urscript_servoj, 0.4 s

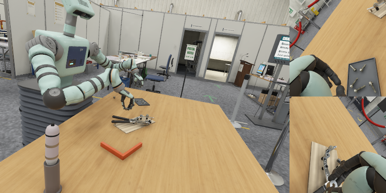R joints 48 41 -39 116 65 -98 70, 500 -104 93, -1 0 -100, 93 37 -1, 9, tips 13 28 105, 20 48 106, 5 51 106. L joints 19 58 -4 125 77 -92 51, 463 301 112, 0 0 -100, -97 25 0, 0, tips 15 -32 90, 15 -47 91, 6 -37 62. Torso joints 205. Base. Camera 739 -945 449, -16 94 -30, 97 21 14
servoj([0.8321, 0.7127, -0.6797, 2.0289, 1.1390, -1.7141, 1.2265]) # right
rq_move(226) # right
set_thumb([0.013, 0.028, 0.105]) # right
set_index([0.020, 0.048, 0.106]) # right
set_middle([0.005, 0.051, 0.106]) # right
servoj([0.3251, 1.0039, -0.0776, 2.1759, 1.3512, -1.6112, 0.8850]) # left
rq_move(255) # left
set_thumb([0.015, -0.032, 0.090]) # left
set_index([0.015, -0.047, 0.091]) # left
set_middle([0.006, -0.037, 0.062]) # left
set_torso([0.205])
set_base([0.000, 0.000, 0.0000])

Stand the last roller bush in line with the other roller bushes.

servoj([0.9152, 0.5300, -0.7115, 1.8383, 1.0033, -1.8851, 1.5223]) # right
rq_move(255) # right
set_thumb([0.014, 0.036, 0.102]) # right
set_index([0.020, 0.044, 0.105]) # right
set_middle([0.005, 0.047, 0.104]) # right
servoj([0.3247, 1.0049, -0.0762, 2.1773, 1.3529, -1.6113, 0.8857]) # left
set_thumb([0.015, -0.031, 0.091]) # left
set_index([0.016, -0.047, 0.091]) # left
set_base([0.000, 0.000, 0.0001])
